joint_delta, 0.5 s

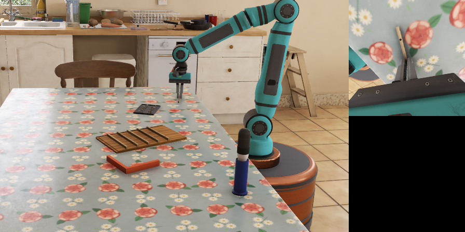R joints 44 -12 132 0 61 92, 363 -287 777, 0 1 -100, 69 -72 -1, 5. Base. Camera 1953 1412 1395, -65 -70 -30, -74 67 3

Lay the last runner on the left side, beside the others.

R409489460498551545501 B500500500
